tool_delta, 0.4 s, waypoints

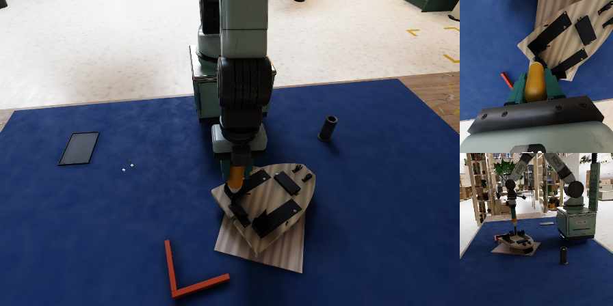R 20 424 315, -1 100 1, 99 1 11, 35. Camera 633, 1 75 66, 100 -2 0

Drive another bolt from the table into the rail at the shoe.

R500500500499499498466
